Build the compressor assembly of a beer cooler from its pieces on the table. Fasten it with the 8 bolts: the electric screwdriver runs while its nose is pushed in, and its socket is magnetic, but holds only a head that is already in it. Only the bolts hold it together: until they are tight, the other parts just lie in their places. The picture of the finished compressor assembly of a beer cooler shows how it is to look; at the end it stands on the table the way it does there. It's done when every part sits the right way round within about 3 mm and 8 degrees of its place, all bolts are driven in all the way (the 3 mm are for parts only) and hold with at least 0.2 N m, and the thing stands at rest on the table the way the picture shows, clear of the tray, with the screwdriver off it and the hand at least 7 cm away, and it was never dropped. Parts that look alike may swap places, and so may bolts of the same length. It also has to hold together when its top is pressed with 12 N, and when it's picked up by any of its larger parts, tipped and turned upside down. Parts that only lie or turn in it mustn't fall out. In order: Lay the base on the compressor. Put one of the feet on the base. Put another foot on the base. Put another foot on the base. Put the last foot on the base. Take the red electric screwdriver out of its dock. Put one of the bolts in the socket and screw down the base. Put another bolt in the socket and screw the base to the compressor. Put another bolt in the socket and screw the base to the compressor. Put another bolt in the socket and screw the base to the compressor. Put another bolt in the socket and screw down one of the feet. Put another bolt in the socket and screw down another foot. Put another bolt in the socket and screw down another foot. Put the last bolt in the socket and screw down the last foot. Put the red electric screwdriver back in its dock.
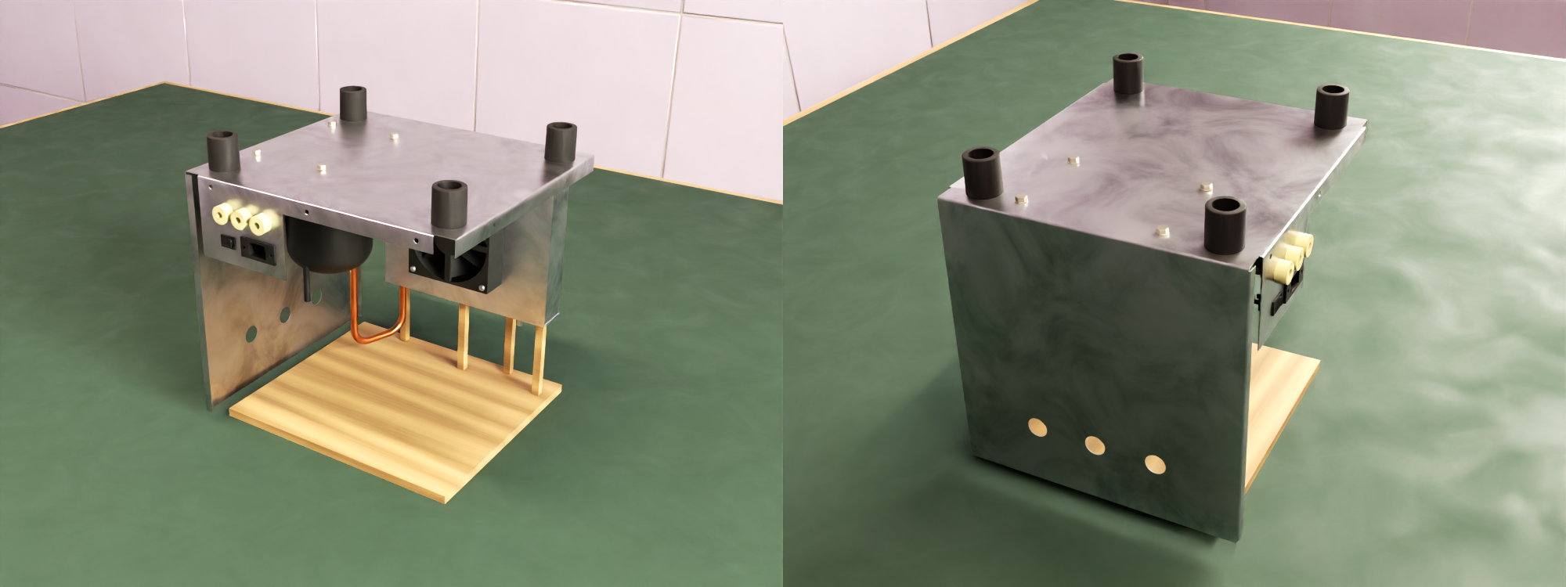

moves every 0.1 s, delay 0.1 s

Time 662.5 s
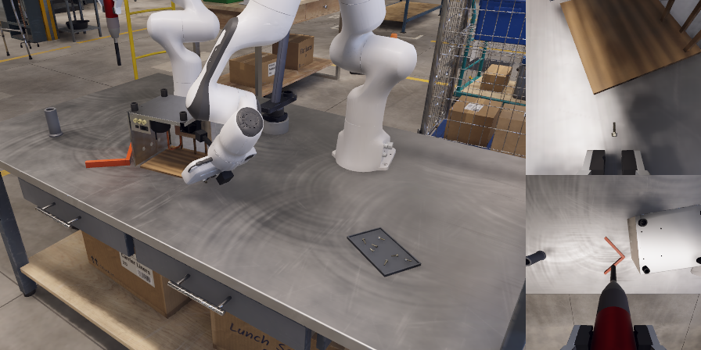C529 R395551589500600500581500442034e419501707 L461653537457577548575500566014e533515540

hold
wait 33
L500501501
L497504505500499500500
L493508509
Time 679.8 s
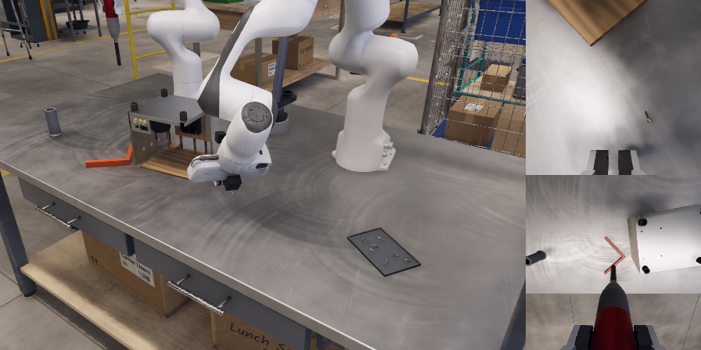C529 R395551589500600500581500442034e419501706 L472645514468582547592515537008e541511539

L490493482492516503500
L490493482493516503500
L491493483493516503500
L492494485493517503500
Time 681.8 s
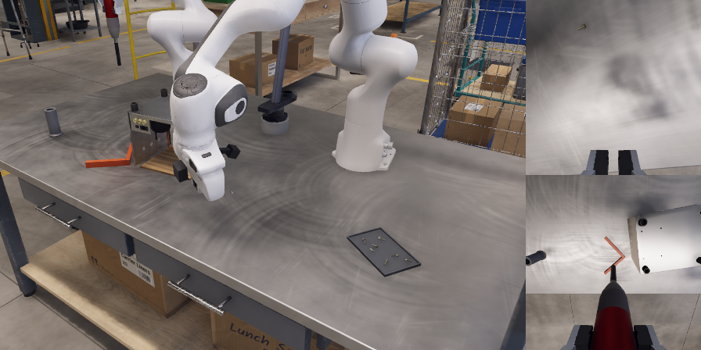C529 R395551589500600500581500442034e419501706 L462637493497596526549525416008e538514536

L504503508496517502500
L504503509496518502500
L505503509496518502500
L505504511496518502500
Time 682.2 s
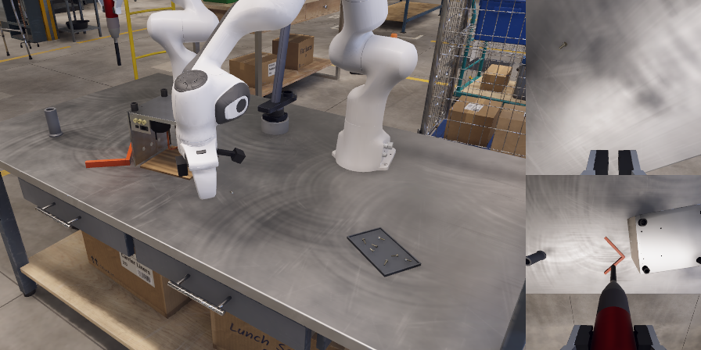C529 R395551589500600500581500442034e419501706 L463638496500598520524520405008e539513538

L506504512496517502500
L507505514497517502500
L507505516497517502500
L508506517496518502500
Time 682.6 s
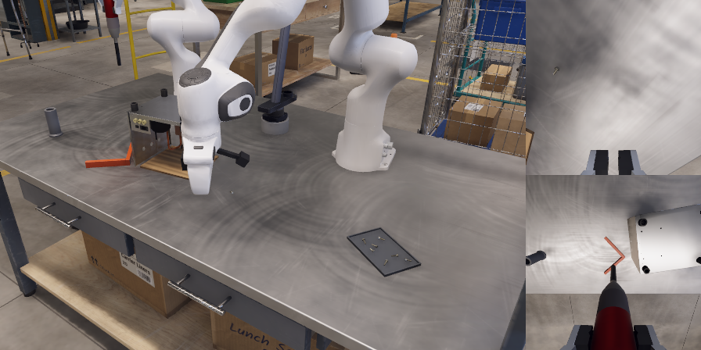C529 R395551589500600500581500442034e419501706 L466639501501599515497515401008e540511540

L508505518496518502500
L509506519497518502500
L509506520497518502500
L509506520497517501500
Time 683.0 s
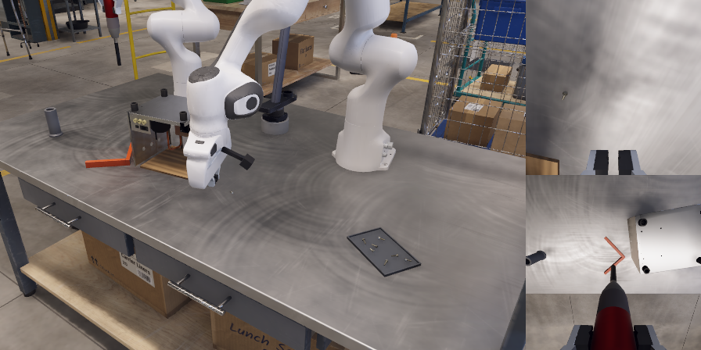C529 R395551589500600500581500442034e419501706 L469642509501600509469509405008e541509543

L509507521497517501500
L509507522497518501500
L509507523497518501500
L508508522497517501500
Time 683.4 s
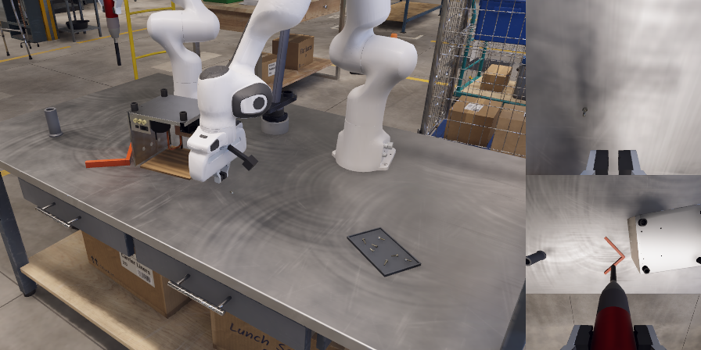C529 R395551589500600500581500442034e419501706 L473645518501600504445504417008e542507546

L508511519498515501500
L507515514498511500500
L504519507499506500500
L501517502
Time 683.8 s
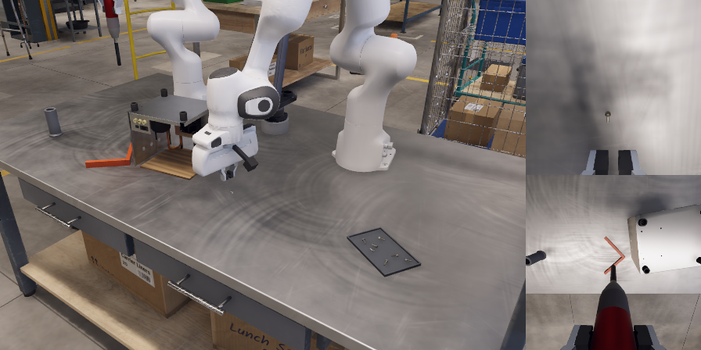C529 R395551589500600500581500442034e419501706 L477649526500600499428500431008e541508547

hold
L500501500
hold
hold
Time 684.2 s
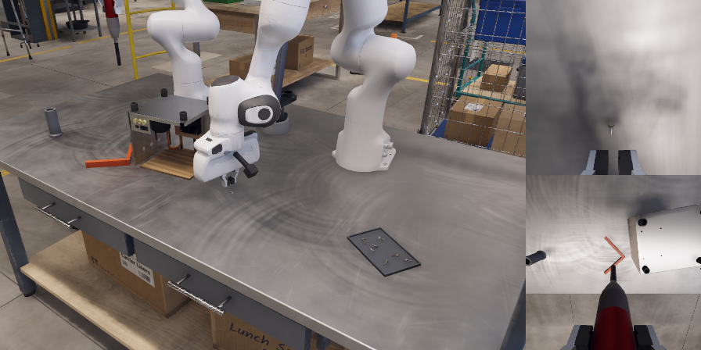C529 R395551589500600500581500442034e419501706 L477654527500600499426499432008e538510545

hold
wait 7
L500503500500499500500
L500510501500498500500
L501514501500498500500
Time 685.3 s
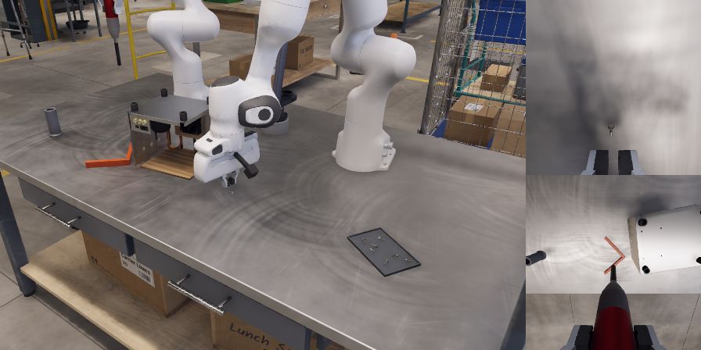C529 R395551589500600500581500442034e419501706 L477655527500600499427499431008e537510545

L501511501500498500500
L500507501
L500504500
L501503500
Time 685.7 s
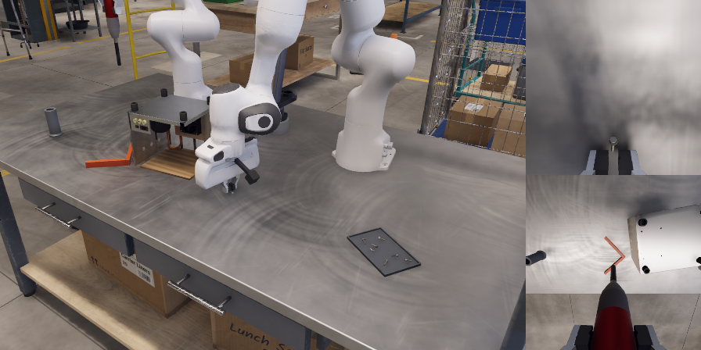C529 R395551589500600500581500442034e419501706 L477659527500600499429500430008e534513544

L500502500
hold
hold
L500501500
hold
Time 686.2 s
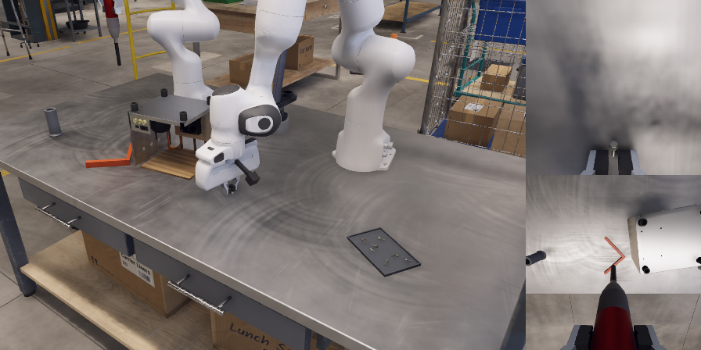C529 R395551589500600500581500442034e419501706 L477660527500600499429500430008e533514543

hold
L500500500
L500501500
hold
L500502501
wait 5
L500501500
L500500500
hold
L500499500
hold
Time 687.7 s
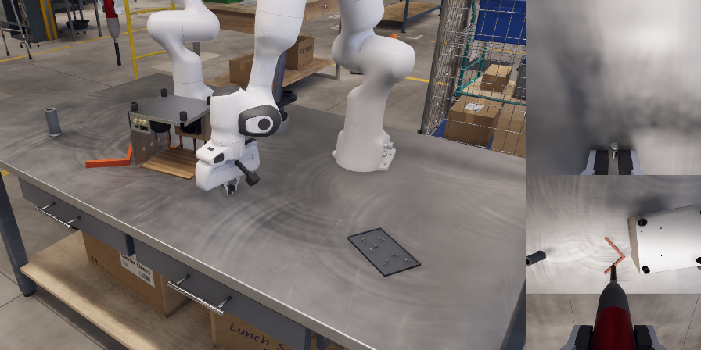C529 R395551589500600500581500442034e419501706 L477660527500600499429500430008e533514543

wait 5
L500500500500500500492
hold
hold
hold
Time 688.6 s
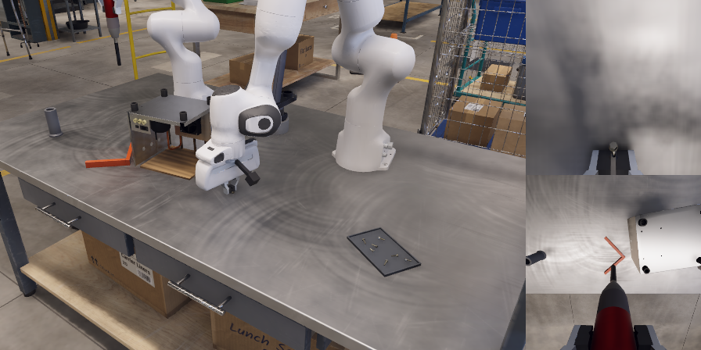C529 R395551589500600500581500442034e419501706 L477660527500600499429500430002e533514543

hold
hold
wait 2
L500498500
L500492500
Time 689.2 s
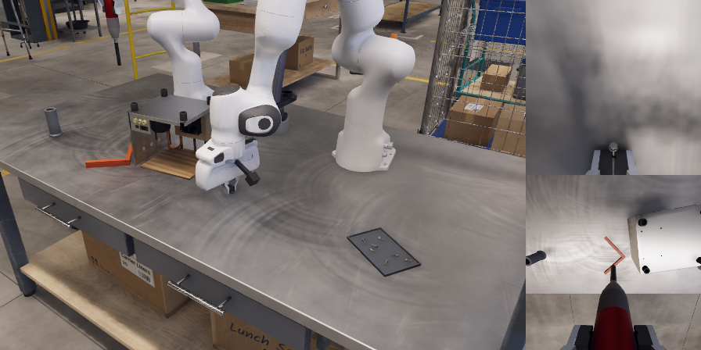C529 R395551589500600500581500442034e419501706 L477660527500600499429500430002e533514543

L500487499
L500486500
L500489500
L500494500
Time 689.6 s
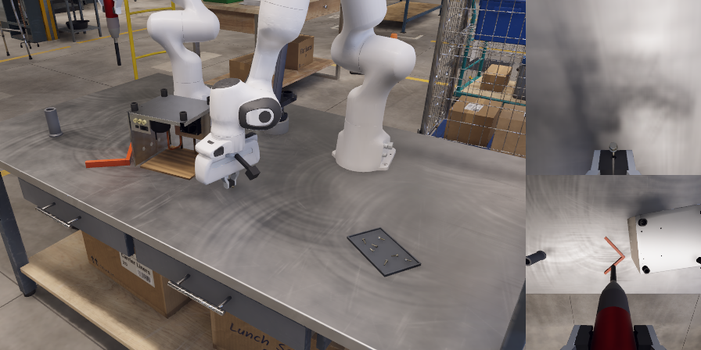C529 R395551589500600500581500442034e419501706 L477655527500600499429499430002e536511545

hold
hold
L500500500
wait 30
L500496500
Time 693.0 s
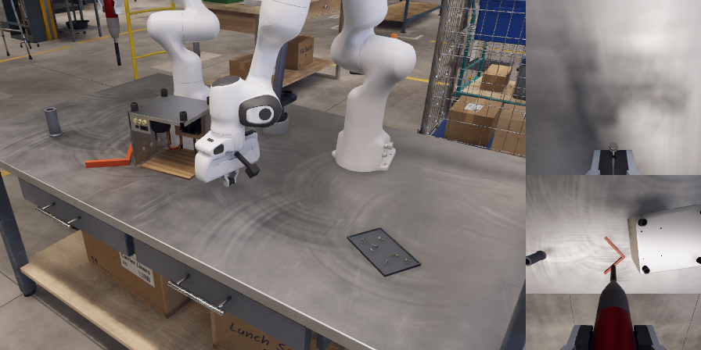C529 R395551589500600500581500442034e419501706 L477654527500600499429500430002e538510545

L500489500500498500500
L500485499501494502500
L500488499503489504500
L501492498505486505500
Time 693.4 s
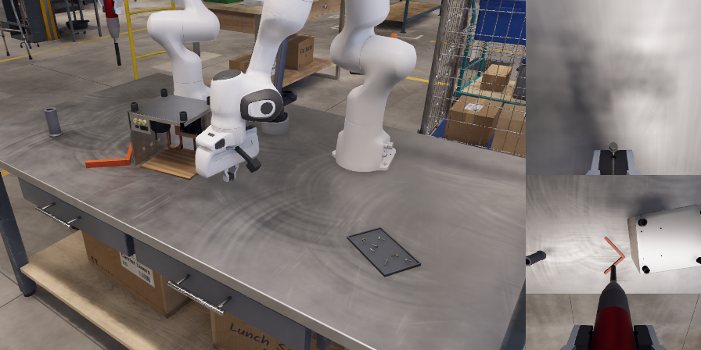C529 R395551589500600500581500442034e419501706 L477649527498600500433499426002e541508547

L500493499506484505500
L500493499506483505500
L500493499506483504500
L500493498506484504500
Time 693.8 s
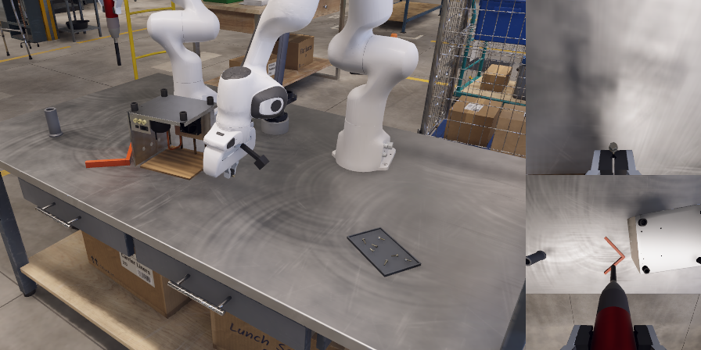C529 R395551589500600500581500442034e419501706 L478646526490599507454502411002e545506546

L501494498506484504500
L501494498507484504500
L501494499508484504500
L501494499508484504500
